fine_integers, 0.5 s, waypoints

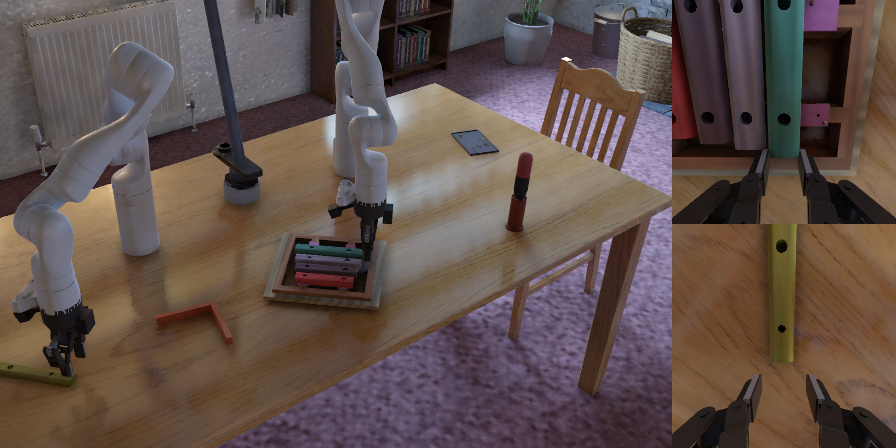R 422 -635 64, 0 0 -100, -67 74 0, 48. L 458 74 55, 1 0 -100, -72 70 0, 31. Camera 1621 -916 1126, -66 51 -55, 60 80 2
42240,-63479,6378,11257,-29329,4,4808,45835,7371,5459,-12227,28850,-25,3085

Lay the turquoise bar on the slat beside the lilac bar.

42254,-63455,6370,11258,-29329,4,4808,45839,7372,5079,-12225,28865,-30,0
